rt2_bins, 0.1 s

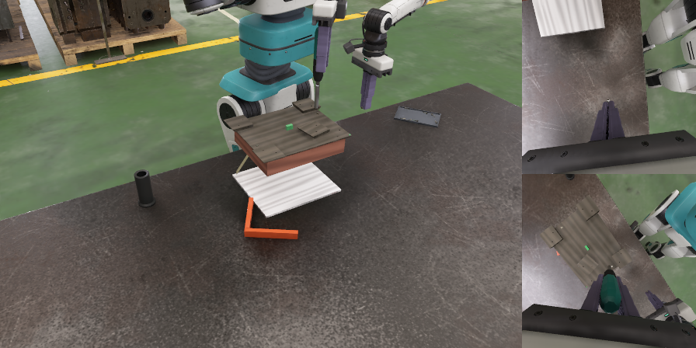R 397 -208 334, 0 0 -100, -53 85 0, 27. L 384 34 130, 0 1 -100, -97 23 0, 2. Base. Camera 1111 -1067 802, -60 54 -59, 67 74 0

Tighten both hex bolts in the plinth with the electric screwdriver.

0 129 112 128 128 128 128 222 127 124 128 128 128 128 255 128 128 128
